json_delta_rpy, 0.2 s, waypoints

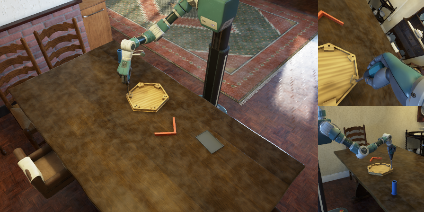R 672 -157 942, -8 -10 -99, 86 49 -12, 25, tips 15 26 124, 23 64 125, 5 68 125, -10 43 56, -22 42 51. Base. Camera 1360 918 2011, -46 -52 -72, -73 68 -2

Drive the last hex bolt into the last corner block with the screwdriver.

{"arm": {"position": {"x": -0.1, "y": 0.2, "z": 1.2}, "grip": 0.10, "thumb": {"thumb_x": 1.2, "thumb_y": 29.0, "thumb_z": -11.0}, "index": {"index_x": -1.0, "index_y": -11.2, "index_z": -4.0}, "middle": {"middle_x": 0.4, "middle_y": -18.2, "middle_z": -7.9}, "ring": {"ring_x": -0.1, "ring_y": 0.1, "ring_z": -0.2}, "little": {"little_x": 0.4, "little_y": 0.1, "little_z": 0.1}}}
